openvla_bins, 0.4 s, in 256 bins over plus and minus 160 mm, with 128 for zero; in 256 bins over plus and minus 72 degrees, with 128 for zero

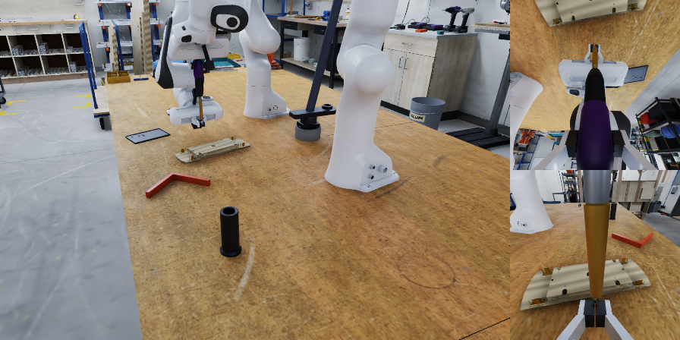R -197 -171 1342, 40 63 -67, -91 18 -37, 2. L -194 -358 1238, -21 61 76, -89 20 -40, 34. Camera 509, 0 -90 -44

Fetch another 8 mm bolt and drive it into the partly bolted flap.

128 128 128 128 128 128 1 128 128 128 128 128 128 0
